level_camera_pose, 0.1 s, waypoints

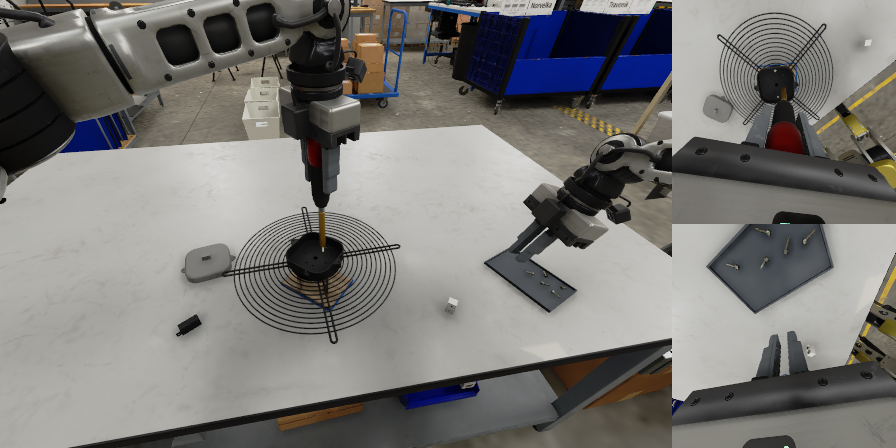R 349 395 389, -35 94 0, 18 7 -98, 12. L -23 228 380, 0 100 0, 64 0 -77, 35. Base. Head 0 40. Camera 1248, 0 64 77, 100 0 0
R587599347465594500518507402012 L494557345500600500564500423035 B500500500 E500500

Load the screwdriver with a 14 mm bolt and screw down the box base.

R592599350478598500484497401015 L494557345501600500564500423025 E495500
